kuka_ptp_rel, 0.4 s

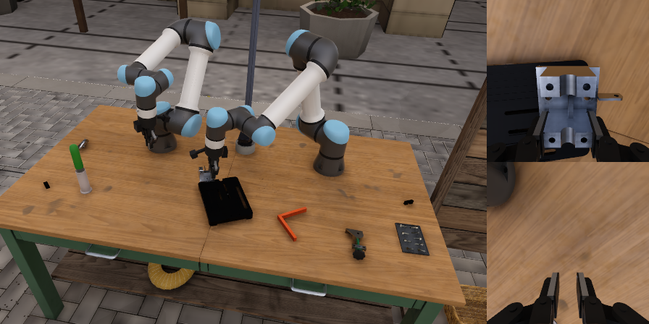R joints -12 -33 135 99 96 31, 315 -364 190, -8 -10 -99, 67 73 -13, 18. L joints 43 17 106 124 82 157, 354 -81 117, -9 -10 -99, -91 -40 12, 39. Camera 1505 227 1048, -79 -12 -60, -18 98 3

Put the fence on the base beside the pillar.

R: PTP_REL {A1 -12.64, A2 4.93, A3 1.38, A4 -1.39, A5 9.52, A6 -17.59}
L: PTP_REL {A1 3.38, A2 2.79, A3 1.51, A4 3.89, A5 6.17, A6 5.85}
L: GRIP(29.4)
